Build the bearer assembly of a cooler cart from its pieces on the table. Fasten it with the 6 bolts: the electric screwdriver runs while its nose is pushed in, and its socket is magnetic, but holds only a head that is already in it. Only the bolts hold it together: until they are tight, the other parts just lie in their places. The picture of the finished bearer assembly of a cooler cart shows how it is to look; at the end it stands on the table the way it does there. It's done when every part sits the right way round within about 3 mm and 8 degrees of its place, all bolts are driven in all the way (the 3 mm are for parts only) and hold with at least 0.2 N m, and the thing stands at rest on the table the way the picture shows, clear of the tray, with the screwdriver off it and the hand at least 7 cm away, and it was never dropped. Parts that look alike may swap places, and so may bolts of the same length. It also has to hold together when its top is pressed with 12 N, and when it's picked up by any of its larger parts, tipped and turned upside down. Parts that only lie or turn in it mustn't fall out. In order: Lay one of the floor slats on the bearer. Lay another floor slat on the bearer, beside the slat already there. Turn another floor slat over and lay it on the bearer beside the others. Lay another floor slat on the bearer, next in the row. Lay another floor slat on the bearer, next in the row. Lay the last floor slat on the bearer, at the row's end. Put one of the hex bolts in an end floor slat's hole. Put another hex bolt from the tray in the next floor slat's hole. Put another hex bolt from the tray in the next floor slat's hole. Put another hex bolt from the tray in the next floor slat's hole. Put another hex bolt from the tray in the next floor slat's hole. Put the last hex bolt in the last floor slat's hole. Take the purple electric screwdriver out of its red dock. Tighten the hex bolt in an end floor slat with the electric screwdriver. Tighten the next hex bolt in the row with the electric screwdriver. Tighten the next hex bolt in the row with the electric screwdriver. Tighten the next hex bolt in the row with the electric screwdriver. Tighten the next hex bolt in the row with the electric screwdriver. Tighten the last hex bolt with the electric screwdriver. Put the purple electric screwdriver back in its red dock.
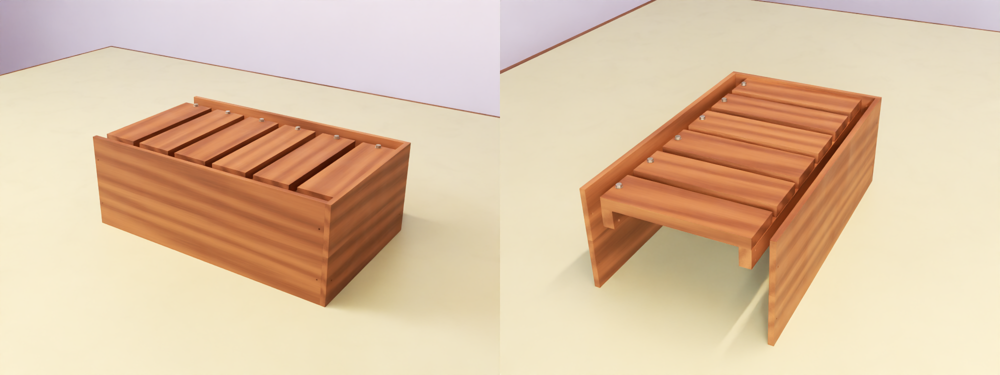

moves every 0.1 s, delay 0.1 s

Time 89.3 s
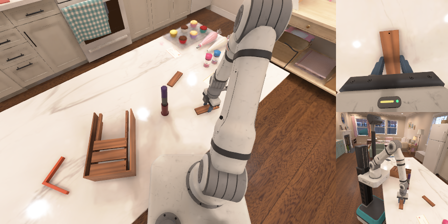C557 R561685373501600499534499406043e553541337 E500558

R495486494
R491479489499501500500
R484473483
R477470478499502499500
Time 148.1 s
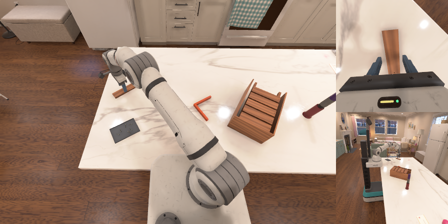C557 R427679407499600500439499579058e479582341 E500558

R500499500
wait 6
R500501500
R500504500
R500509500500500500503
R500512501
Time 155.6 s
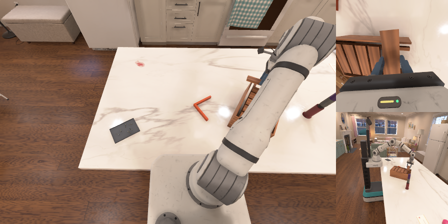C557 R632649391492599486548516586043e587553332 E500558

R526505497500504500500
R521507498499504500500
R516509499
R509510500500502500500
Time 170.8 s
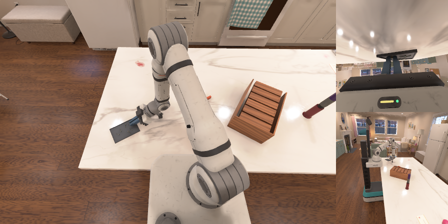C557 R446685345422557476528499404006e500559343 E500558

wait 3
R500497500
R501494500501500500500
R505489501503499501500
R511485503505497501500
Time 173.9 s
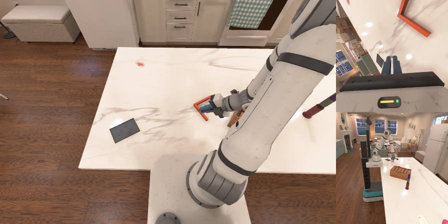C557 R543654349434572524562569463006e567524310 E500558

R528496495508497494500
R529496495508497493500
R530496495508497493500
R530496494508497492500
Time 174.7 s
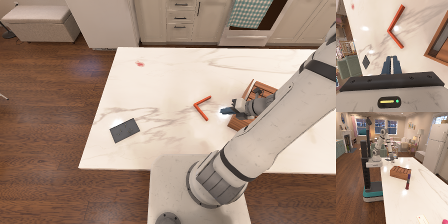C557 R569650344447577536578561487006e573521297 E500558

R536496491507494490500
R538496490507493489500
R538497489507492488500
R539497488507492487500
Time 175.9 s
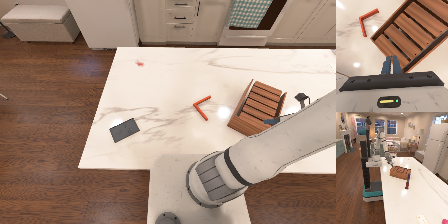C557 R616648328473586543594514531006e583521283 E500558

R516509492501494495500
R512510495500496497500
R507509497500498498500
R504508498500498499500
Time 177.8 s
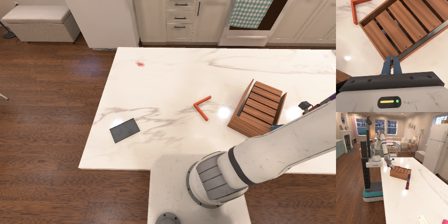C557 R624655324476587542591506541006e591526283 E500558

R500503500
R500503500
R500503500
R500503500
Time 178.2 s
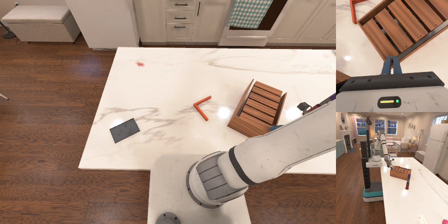C557 R624656324476587542591506541006e592527283 E500558

hold
R500501500
hold
hold
hold
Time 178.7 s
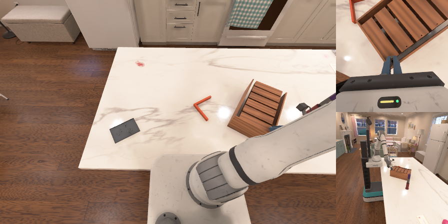C557 R624657324476587542591506541006e592527284 E500558

R500500500500500500515
R500500500500500500506
hold
hold
hold
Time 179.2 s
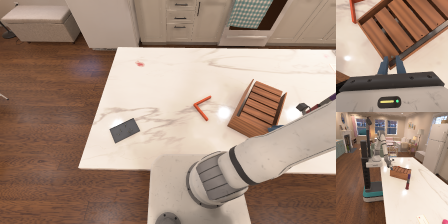C557 R624657324476587542591506541016e593527284 E500558

hold
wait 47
R500499500
R500497500
R498494501499499499500
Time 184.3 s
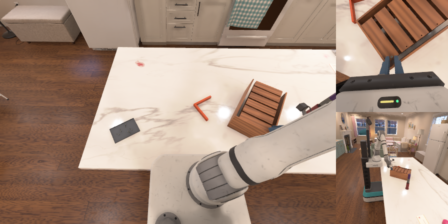C557 R624657324476587542591506541012e592527283 E500558

R493490503498496499500
R485487506497492498500
R475486509495487497500
R466488512494483496500
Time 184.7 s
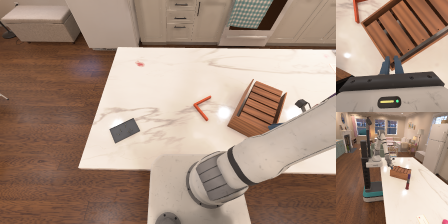C557 R621653325475589538589505546012e588524284 E500558

R458491515493479494500
R453495516492476493500
R451498515493475492500
R450500514494476492500
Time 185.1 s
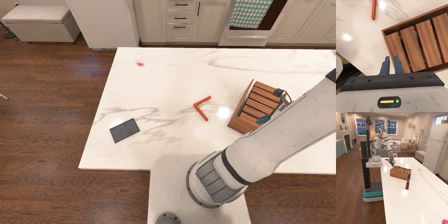C557 R604650331474594521572504569012e574519289 E500558

R449502513494476491500
R449503512495476491500
R449503511496476491500
R449503510497476490500
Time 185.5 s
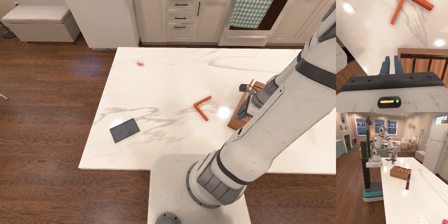C557 R580651337484599503539504592012e557515294 E500558

R449504510498476490500
R449505509499476490500
R450505507500476490500
R449505507501476490500
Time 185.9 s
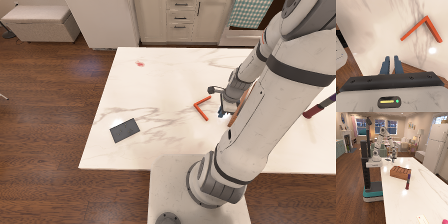C557 R561652341499600497509503600012e548515297 E500558

R449506506502477490500
R449507506503477491500
R448507504503476491500
R448508503504476491500
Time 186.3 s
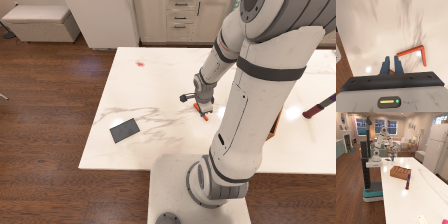C557 R540655343515599502475502597012e535515299 E500558

R448508503505476491500
R448507503506476492500
R448508501507476492500
R448509500508475492500
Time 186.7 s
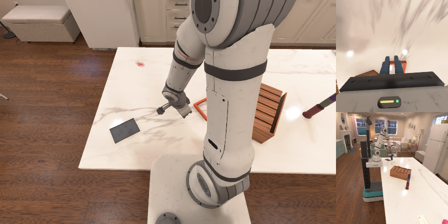C557 R518658345526595516442502582012e519517301 E500558

R447509499509475493500
R446509499509475494500
R447509498510475495500
R447510497510475496500
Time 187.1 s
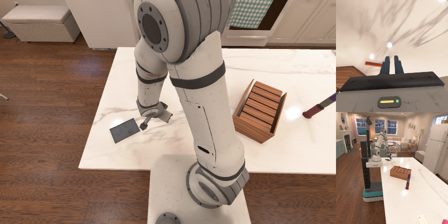C557 R495662344526589538417501555012e502522300 E500558

R447510496510475497500
R448510496511475498500
R449511494511475499500
R450512493511476500500
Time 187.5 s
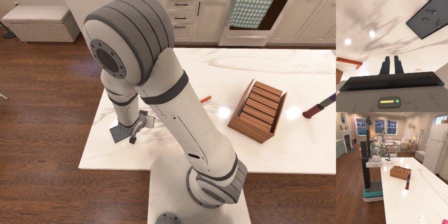C557 R473666343513580559402500522012e485529296 E500558

R452512492511477501500
R455512492510479501500
R460512493509480502500
R465512494508482502500
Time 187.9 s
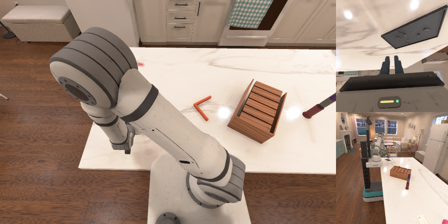C557 R450672339488569572401499484012e469541291 E500558

R471512494507484502500
R475512494506487503500
R481513495505489503500
R487513496504491502500
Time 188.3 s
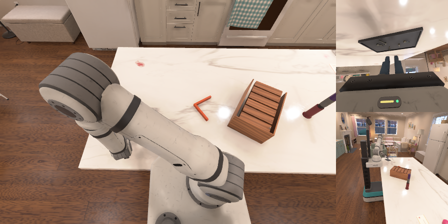C557 R438676337472561574406499465012e463548290 E500558

R492511497502494501500
R495508498501496501500
R498505500
R500504500
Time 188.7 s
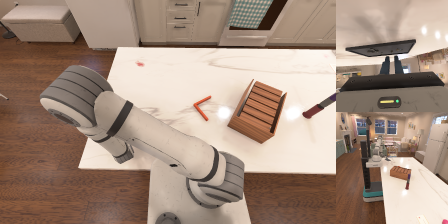C557 R434681335463558573410499456012e458554291 E500558

hold
R500500500
hold
hold
hold
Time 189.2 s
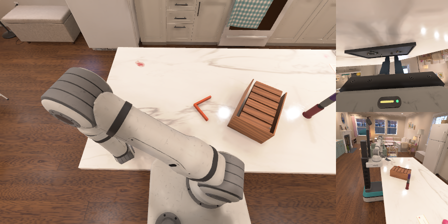C557 R434682335463558573411498455012e457555291 E500558

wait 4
R500501500
R501503500
R501503501
R502502501
R503501501
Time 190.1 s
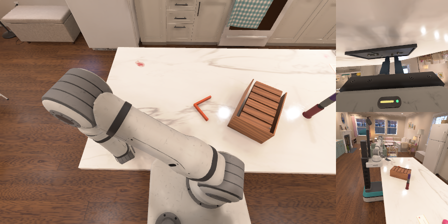C557 R434683335463558573411498455012e457556292 E500558

R503501501
R502502501
R501504501
R500504500
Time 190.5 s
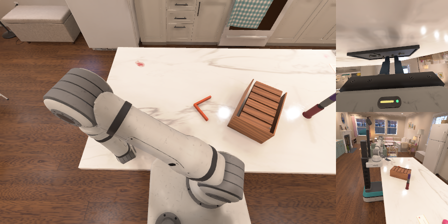C557 R435684336463558573411498455012e457557293 E500558

R500504500501500500488
R500500500500500500500
hold
hold
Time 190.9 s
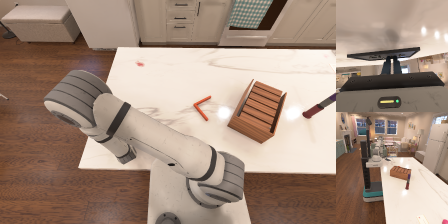C557 R435684336463558573411499455006e456558293 E500558

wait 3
R500499500
R500497500
R501494501500501500500
R505490502499503499500
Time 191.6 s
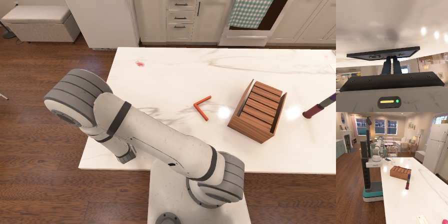C557 R435684336463558573411498455006e457557293 E500558

R509487503498505498500
R515483505497508498500
R522482507495511497500
R528483508494514496500
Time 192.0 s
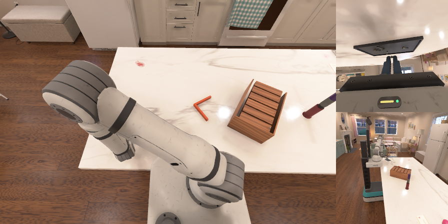C557 R439679337469560573408499462006e461550292 E500558

R532485509493515496500
R535487510492516497500
R537488510492517497500
R537489509492517497500
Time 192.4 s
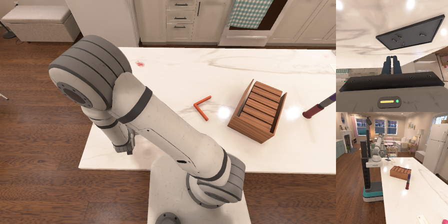C557 R454672342490570571401501485006e474537294 E500558

R537490508493516498500
R537491508492516499500
R537491507492517499500
R538491506492517499500
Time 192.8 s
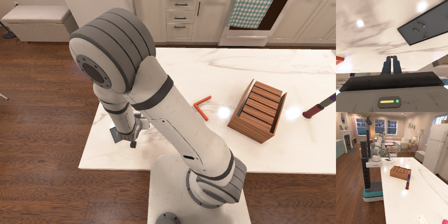C557 R468668344506577563400503506006e482532297 E500558

R538492506492516499500
R538492506492516500500
R538493506492517501500
R538493505492517501500
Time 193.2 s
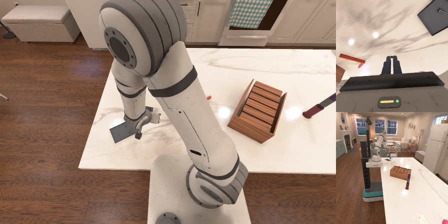C557 R484664347520584550405505529006e493526300 E500558

R538492505492517501500
R538492504492517502500
R539493503493517503500
R539493503493517503500
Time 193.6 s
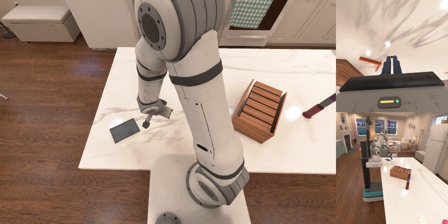C557 R500661349528590534415508552006e505522303 E500558

R539493503493517503500
R538493503493517503500
R539494501493516504500
R539494501494516504500
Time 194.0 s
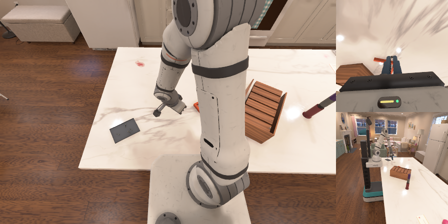C557 R519658350530594514432511572006e520519305 E500558

R539494501494517505500
R539494500494517505500
R539493500494517505500
R539494499495517505500
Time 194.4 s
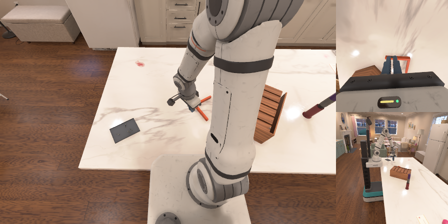C557 R535656350523597499450513586006e531518306 E500558

R539494499496517506500
R540495498496517506500
R540494498496517506500
R539495497496518507500
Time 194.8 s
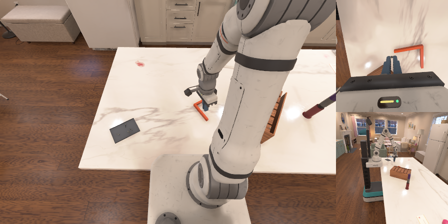C557 R550653350514598489469515594006e539518306 E500558

R539495497497518507500
R539495496497517507500
R539495496498517507500
R539496496498517507500
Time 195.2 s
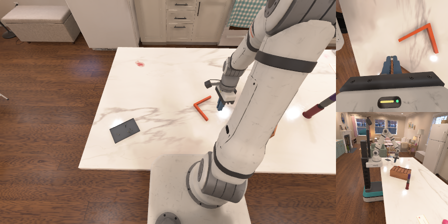C557 R566651348499598483493517598006e551519307 E500558

R539496495498517507500
R539496494499517508500
R538497494500518508500
R539497494500518507500
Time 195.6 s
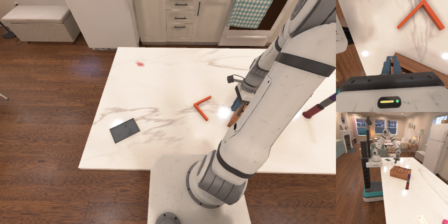C557 R585649346480597484519520596006e566522306 E500558

R539497493500517507500
R538497492501517508500
R538498492502518508500
R538498492502518507500
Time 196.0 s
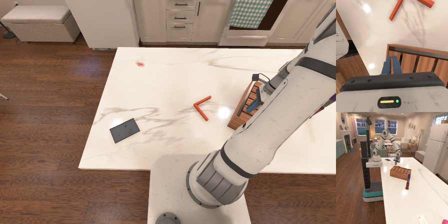C557 R601648343466594492541523588006e578526303 E500558

R537499491502517506500
R535500491503516506500
R532500491503516506500
R530501492503515506500
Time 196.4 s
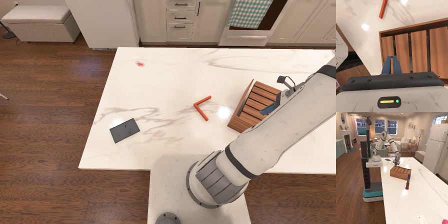C557 R615647340457590503557524578006e587529300 E500558

R527503492503513505500
R523505492502511504500
R519507494502510503500
R514508496502508502500
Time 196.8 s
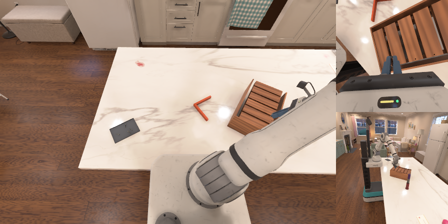C557 R627649337452586516570527567006e596534296 E500558

R510510496502506502500
R506509498
R503507499500502501500
R500505500500501500500
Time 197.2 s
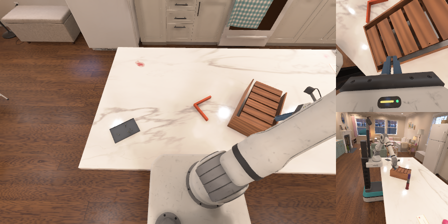C557 R631652335451584522575527561006e601537295 E500558

R500503500
hold
hold
hold
